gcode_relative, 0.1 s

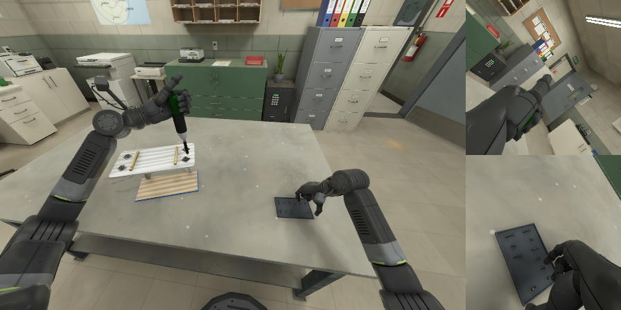R 485 -242 805, -16 -13 -98, 77 60 -21, 47, tips 15 4 123, 15 89 124, 6 43 74, -10 41 66, -22 39 60. L 531 185 1206, 0 -100 7, -100 -1 -10, 0, tips 66 -95 79, 22 -44 80, 5 -41 79, -11 -38 77, -29 -46 78. Base. Head 7 38. Camera 104 12 1378, 75 10 -65, 13 -99 -1

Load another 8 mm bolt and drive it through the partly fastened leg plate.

T1 G91 G1 X-0.1 Y0.4 Z0.2 A0.0 B0.0 C0.0 S46.6
T2 G91 G1 X2.1 Y9.0 Z-4.5 A0.1 B-0.2 C0.8 S0.5
